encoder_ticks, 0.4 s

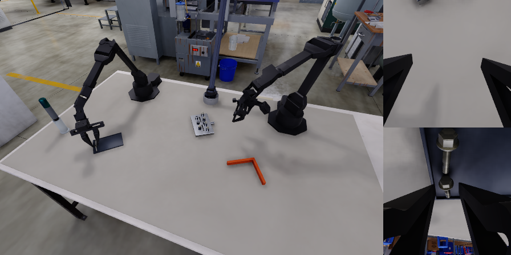R joints -7 28 94 34 43 106, 576 -451 26, 35 35 -87, -70 71 0, 22. L joints 50 -10 125 14 51 -47, 238 192 113, 1 -32 -95, -100 0 -1, 66. Camera 967 231 738, -66 -25 -71, -34 94 -2
1973,2368,3123,2439,2538,3258,22,2622,1931,3474,2213,2630,1511,66

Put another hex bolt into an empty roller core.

1973,2374,3126,2447,2531,3249,22,2622,1931,3474,2213,2630,1511,66
